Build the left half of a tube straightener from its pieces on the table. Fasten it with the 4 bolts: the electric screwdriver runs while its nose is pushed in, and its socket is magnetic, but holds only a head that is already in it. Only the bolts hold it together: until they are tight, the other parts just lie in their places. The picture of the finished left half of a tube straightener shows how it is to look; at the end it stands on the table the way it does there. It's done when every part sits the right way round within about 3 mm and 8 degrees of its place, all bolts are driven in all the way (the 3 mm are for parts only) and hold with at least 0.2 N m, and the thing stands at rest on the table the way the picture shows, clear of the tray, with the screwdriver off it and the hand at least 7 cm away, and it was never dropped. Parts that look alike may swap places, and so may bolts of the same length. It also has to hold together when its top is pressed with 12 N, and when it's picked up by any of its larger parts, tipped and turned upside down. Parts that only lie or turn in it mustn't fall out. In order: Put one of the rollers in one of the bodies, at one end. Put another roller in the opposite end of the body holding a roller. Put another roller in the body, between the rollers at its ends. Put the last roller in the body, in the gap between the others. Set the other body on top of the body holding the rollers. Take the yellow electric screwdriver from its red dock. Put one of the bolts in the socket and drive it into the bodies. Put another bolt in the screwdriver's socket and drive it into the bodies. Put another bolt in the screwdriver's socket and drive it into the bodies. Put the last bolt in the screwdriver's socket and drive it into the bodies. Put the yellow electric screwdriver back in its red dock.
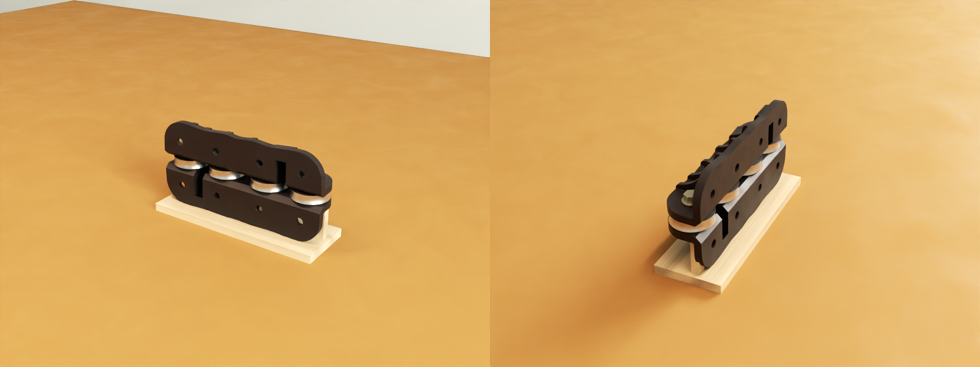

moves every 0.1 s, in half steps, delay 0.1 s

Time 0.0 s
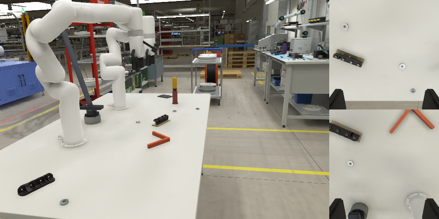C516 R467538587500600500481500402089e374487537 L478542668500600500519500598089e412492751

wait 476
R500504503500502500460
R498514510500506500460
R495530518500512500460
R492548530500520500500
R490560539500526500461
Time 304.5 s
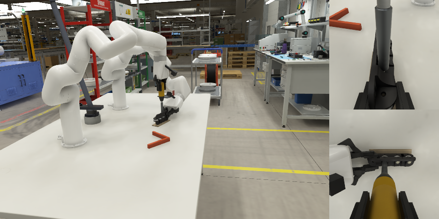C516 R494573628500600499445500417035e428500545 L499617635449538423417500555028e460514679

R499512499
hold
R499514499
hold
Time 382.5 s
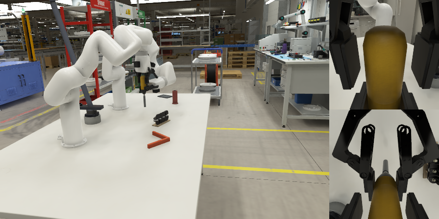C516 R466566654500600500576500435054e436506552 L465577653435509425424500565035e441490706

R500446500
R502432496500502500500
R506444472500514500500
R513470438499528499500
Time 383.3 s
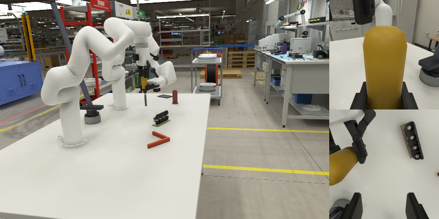C516 R469556636501600501554500416054e428501540 L467576657436509424423500564035e441490706

R515532400499542501500 L549480578501490499500
R512532403501542501500e465512428 L552480583500492500500
R511532407500542500500 L551480589500490500500
R512532406499540501500 L547480588500492500500
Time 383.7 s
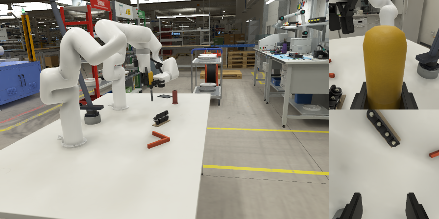C516 R472563615500600501525501403054e420503523 L477572673442511419419500559035e443491709

R511528407499540501500e459516445 L551480589500490500500
R515530403499542501500 L552480586500490500500e542522507
R515528408500542500500 L552480583500490500500
R517530407500542500500 L553480585500492500500
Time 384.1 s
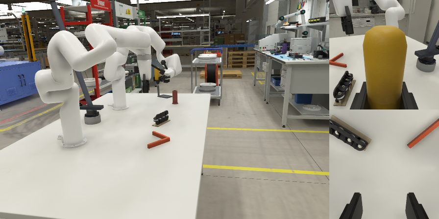C516 R475569595501600500495500400054e411506511 L488568692448512415415501552035e450494712

R518532403500542500500 L554478583499492501500
R514534404499540501500e454514469 L553476582499490501500
R514532410500540500500 L553476582499490501500
R513528418500536500500 L554476583499490501500
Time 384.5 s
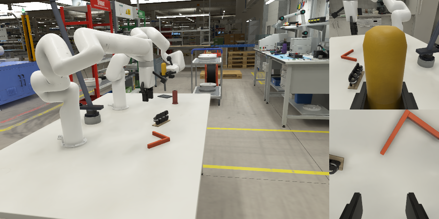C516 R478576574500600500464500407054e400509503 L499563710454512412411500546035e460500717

R509524431500530500500 L553478582497490503500e544546544
R507520444499524501500 L550480582497490500500
R507514461500518500500 L547488579497490500500
R505508473500512500500 L546496575496490501500
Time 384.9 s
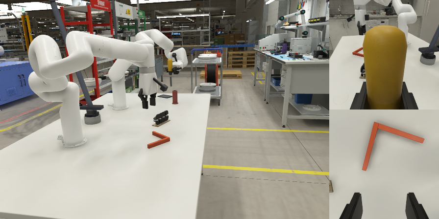C516 R480581560500600500445500416054e393510500 L510559729460511409408500540035e469509727

R502506484500506500500 L535518555496492501500
R500502497499502499500 L520540533e522542526
L510546513
R500498500 L501540501
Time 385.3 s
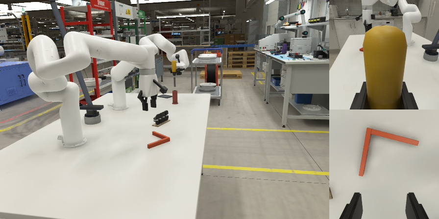C516 R481582558501600500441500419054e391510500 L517564739464509407407500536035e474519737

L499528501500498500500
L499526499
L501526499
L501532499
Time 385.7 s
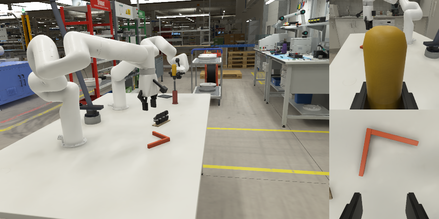C516 R481582557501600500442500419054e391510500 L517571739465509407406500535035e476522738

L500544500
L500554500e516528499
L500558500
L500558500
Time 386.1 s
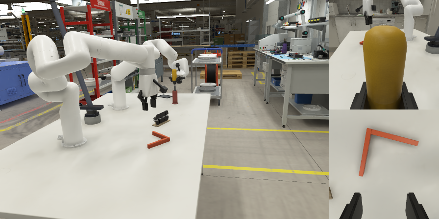C516 R481582557501600500442500419054e391510500 L517581739465509407406500535035e478527738

L500546503
L501534501
L501524499
L499518501
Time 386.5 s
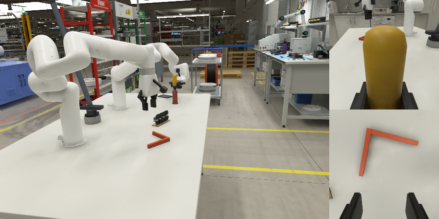C516 R481582557501600500442500419054e391510500 L517591739465509407406500535035e480532740

L500512500
L501512501
L500514500
hold
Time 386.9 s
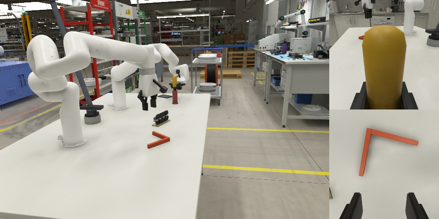C516 R481582557501600500442500419054e391510500 L517592739465508407406500535035e480533740

hold
hold
hold
L500514500501500501523
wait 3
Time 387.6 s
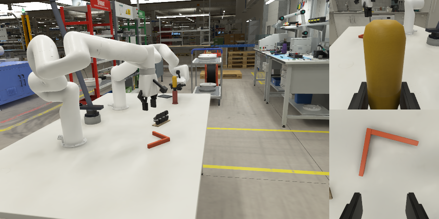C516 R481582557501600500442500419054e391510500 L517594739465509407407499536043e481534740

hold
hold
L503500509
L508498523
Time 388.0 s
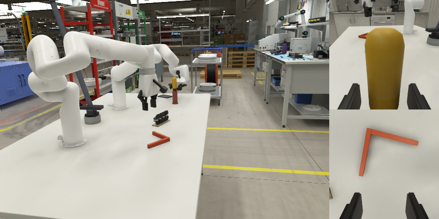C516 R481582557501600500442500419054e391510500 L517594739465509407407500535058e481534740

L514496544
L523494559
L524496569
L522496564
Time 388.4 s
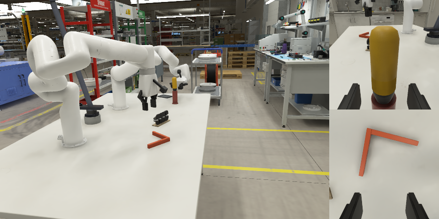C516 R481582557501600500442500419054e391510500 L520593748464509407407500536058e479540748

L523498553
L515500539
L508498523
hold
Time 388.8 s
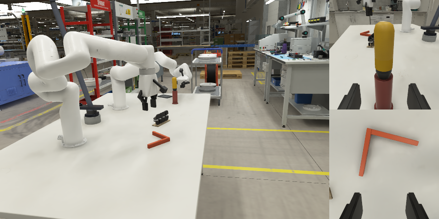C516 R481582557501600500442501419054e391510500 L524593759464510407407499536058e473557763

L501500501
hold
hold
R500500500
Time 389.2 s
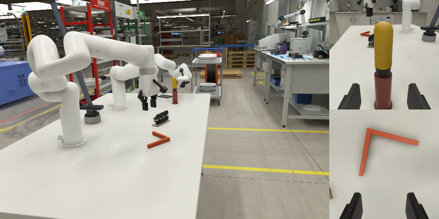C516 R481582558501600500442500419054e391510500 L525592761465509407407500536058e472561765

L500500500
hold
hold
hold
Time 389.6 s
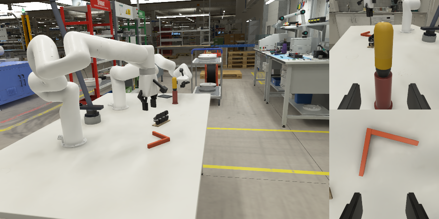C516 R481582558501600500442500419054e391510500 L525592761465509407407500535058e472561765

hold
hold
hold
hold
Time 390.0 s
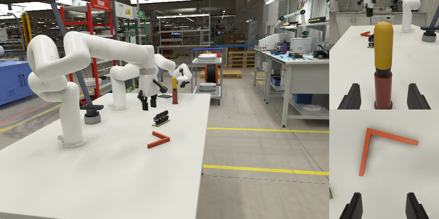C516 R481582558501600500442500419054e391510500 L525592761465509407406500535058e472561765

done
